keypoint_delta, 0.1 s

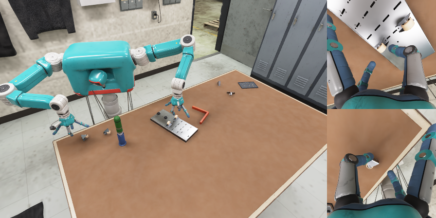R -549 806 751, -1 100 0, -33 0 94, 44, tips 0 -30 123, 94 0 111, 0 28 123, -94 0 111. L 86 803 922, 0 100 -2, -66 -1 -75, 42, tips 0 28 124, 96 0 108, 0 -28 123, -92 0 112. Base. Camera 895, 0 65 76, 100 0 0

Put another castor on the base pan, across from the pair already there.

R526521507497500529506500468t500507496i501500499m500488494r499500499 L500500500497500497502501503t500500500i500500500m500500500r496500496 B500500500
